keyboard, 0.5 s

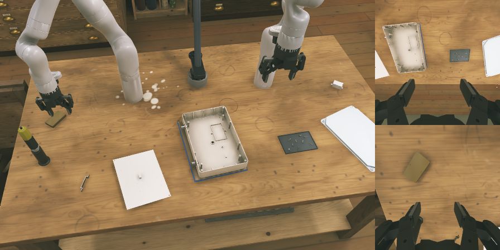R -541 1001 851, 0 100 0, 99 0 13, 66. L 312 748 789, 0 100 0, 99 0 14, 85. Camera 1131, 0 79 61, 100 0 0

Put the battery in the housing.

R> a46 f23 w24 e21
